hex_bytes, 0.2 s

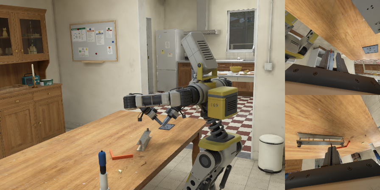R 128 576 1848, -65 73 -22, 32 0 -95, 2. L 101 562 1844, 64 74 21, -26 -5 96, 23. Base. Camera 1481, -1 19 98, 100 4 0

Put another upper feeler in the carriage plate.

800800800800800800FF28007FF8007EC809814FF2800800800
